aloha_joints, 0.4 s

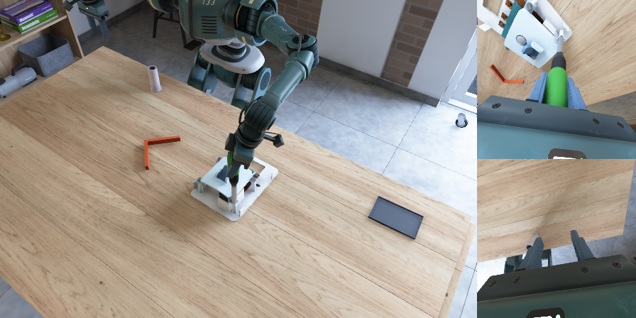R joints 139 75 -120 126 -70 97 50, 328 -311 266, 0 1 -100, 0 -100 -1, 53. L joints 111 58 -116 54 -58 81 113, 554 469 223, 17 -29 -94, 86 51 0, 34. Torso joints 345. Base. Camera 1100 879 1027, -54 -38 -75, -58 82 0
[1.931, 1.007, -2.031, 0.951, -1.008, 1.417, 1.978, 0.31, 2.433, 1.303, -2.101, 2.199, -1.218, 1.696, 0.864, 0.48, 0.345, 0.000, 0.000, 0.000]

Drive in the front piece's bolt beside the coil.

[1.730, 1.035, -1.687, 0.950, -1.197, 1.490, 2.003, 0.00, 2.432, 1.295, -2.100, 2.194, -1.214, 1.695, 0.865, 0.48, 0.344, 0.000, 0.000, 0.000]
